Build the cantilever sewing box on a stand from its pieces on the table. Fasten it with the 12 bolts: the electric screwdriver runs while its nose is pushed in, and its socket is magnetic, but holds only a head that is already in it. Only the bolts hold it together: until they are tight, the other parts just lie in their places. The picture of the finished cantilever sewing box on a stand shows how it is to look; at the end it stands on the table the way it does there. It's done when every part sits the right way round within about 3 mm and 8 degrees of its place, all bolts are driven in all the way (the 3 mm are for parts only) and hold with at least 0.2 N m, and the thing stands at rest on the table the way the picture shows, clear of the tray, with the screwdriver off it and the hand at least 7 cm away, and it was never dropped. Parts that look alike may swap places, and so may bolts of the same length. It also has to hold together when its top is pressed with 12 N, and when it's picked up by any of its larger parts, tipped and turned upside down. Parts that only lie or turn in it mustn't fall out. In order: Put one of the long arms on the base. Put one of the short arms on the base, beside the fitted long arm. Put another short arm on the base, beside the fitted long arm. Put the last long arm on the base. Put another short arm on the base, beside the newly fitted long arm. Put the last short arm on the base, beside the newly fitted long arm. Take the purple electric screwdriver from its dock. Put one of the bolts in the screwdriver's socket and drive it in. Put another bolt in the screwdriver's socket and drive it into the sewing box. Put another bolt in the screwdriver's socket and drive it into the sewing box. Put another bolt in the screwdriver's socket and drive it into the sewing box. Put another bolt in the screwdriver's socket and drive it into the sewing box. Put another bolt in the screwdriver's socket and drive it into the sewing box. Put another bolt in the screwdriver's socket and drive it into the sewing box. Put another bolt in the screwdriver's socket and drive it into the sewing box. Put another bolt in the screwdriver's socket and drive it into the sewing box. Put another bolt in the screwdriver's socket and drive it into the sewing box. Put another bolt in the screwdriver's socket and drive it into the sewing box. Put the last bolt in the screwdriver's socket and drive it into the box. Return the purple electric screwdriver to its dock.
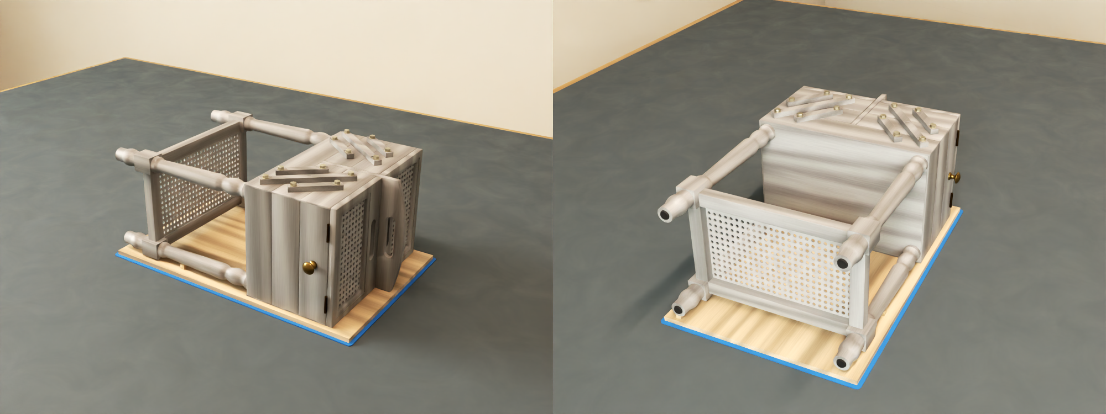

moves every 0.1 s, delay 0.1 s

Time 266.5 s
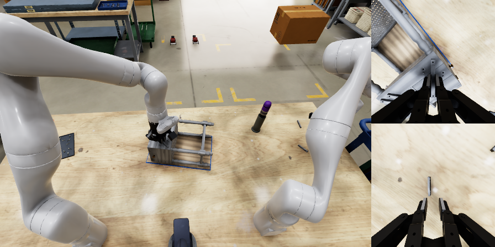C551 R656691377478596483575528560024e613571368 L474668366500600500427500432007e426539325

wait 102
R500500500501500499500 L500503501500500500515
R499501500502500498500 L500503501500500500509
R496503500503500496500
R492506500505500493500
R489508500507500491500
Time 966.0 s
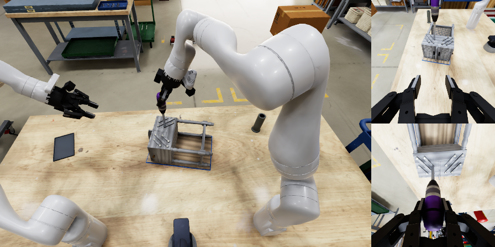C551 R475629385461592507481499402033e533540308 L404641383578562505506499400050e320591303

hold
R500506499
hold
hold
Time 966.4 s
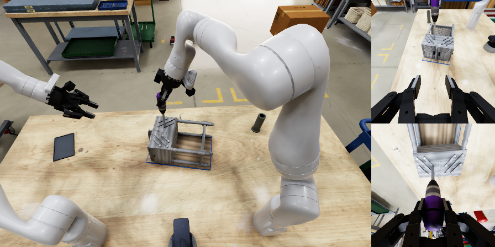C551 R475629385461592507481499402033e533540308 L404641383578562505506499400050e320591303

hold
hold
hold
hold
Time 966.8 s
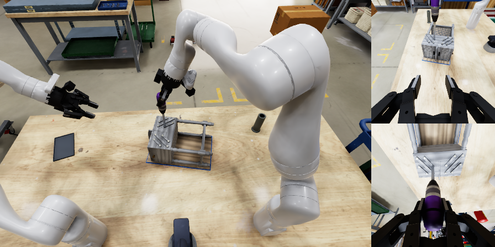C551 R475629385461592507481499402033e533540308 L404641383578562505506499400050e320591303

hold
hold
hold
hold
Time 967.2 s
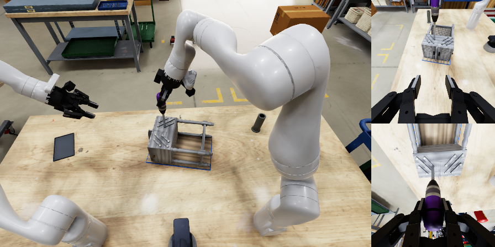C551 R475629385461592507481499402033e533540308 L404641383578562505506499400050e320591303

hold
hold
hold
hold
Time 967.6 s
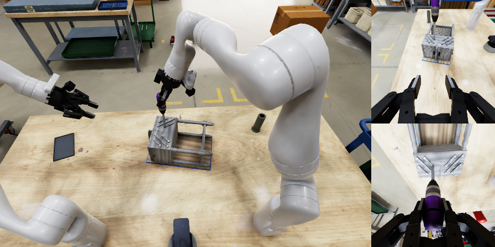C551 R475630385461592507481499402033e533540308 L404641383578562505506499400050e320591303

R500505499
hold
hold
hold
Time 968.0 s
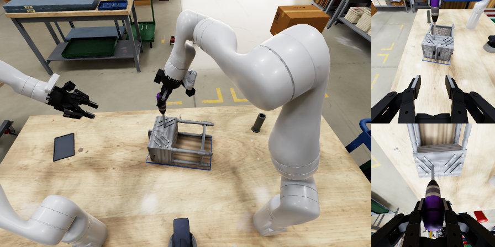C551 R475630385461592507481499402033e533540308 L404641383578562505506499400050e320591303

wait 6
R500504499
R500502500
R500499500
R500496500
R500491500
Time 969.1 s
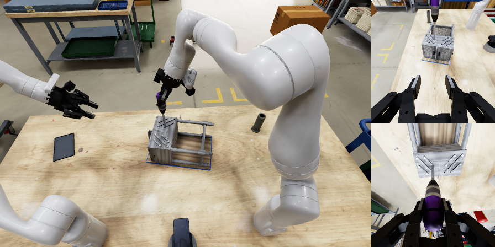C551 R475629385461592507481499402033e533540308 L404641383578562505506499400050e320591303

R500485500
R500482500
R500488500
R499493500
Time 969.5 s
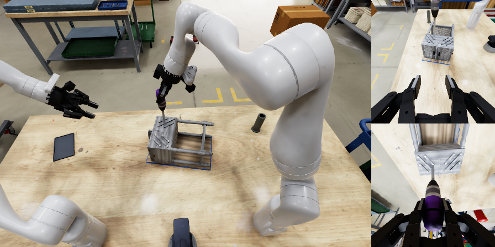C551 R475624385462592507481499402033e534539307 L404641383578562505506499400050e320591303

hold
R500499500
hold
hold
hold
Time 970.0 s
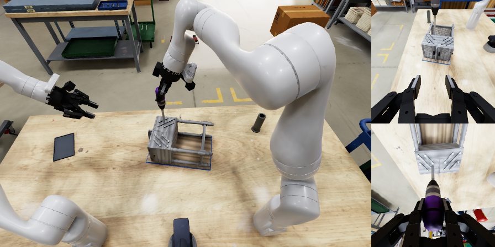C551 R475623385462592507481499402033e534539307 L404641383578562505506499400050e320591303

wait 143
R500497500
R500494500
R503490500
R508487501
R517487503
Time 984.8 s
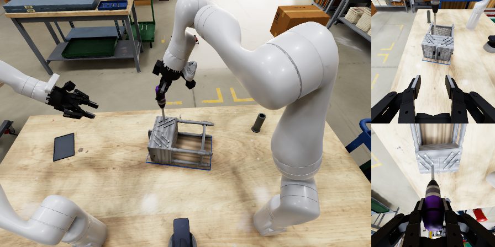C551 R476620385462592507481499402033e535539307 L404641383578562505506499400050e320591303

R528490505500499500500
R536493507e515494501
R541495509
R545499510500499500500
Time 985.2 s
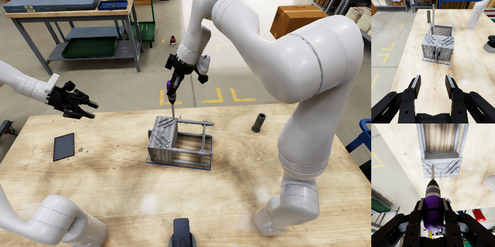C551 R488616388461592507482500402033e541536307 L404641383578562505506499400050e320591303

R548501511500499500500
R549500510
R548499508500499499500
R549500508500499499500
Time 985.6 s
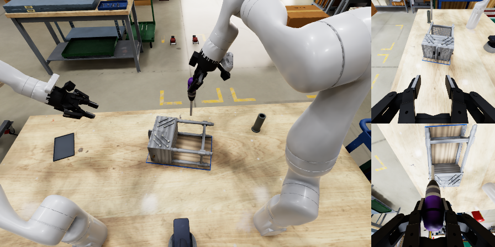C551 R508616392461592506483500401033e548534309 L404641383578562505506499400050e319591303

R549501509e508500509
R549501509499499500500
R547500508
R547499507500499500500
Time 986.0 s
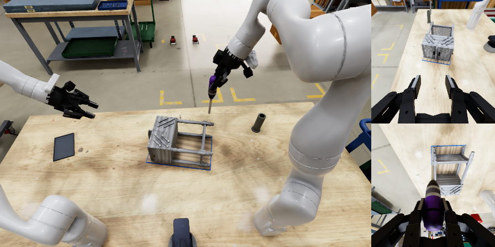C551 R529617395461592505485499401033e553534313 L404641383578562505506499400050e320591303

R546500507
R547500508500499500500
R548500509
R550500509500499499500
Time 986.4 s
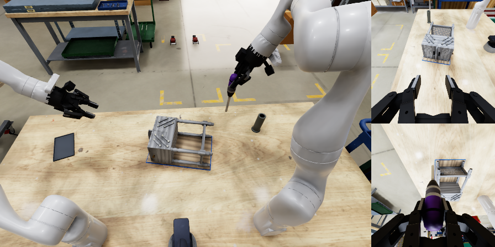C551 R549617398461592505486499401033e557534319 L404641383578562505506499400050e320591303

R550501509
R549502509500499500500e509509528
R548503509
R547506509500499500500
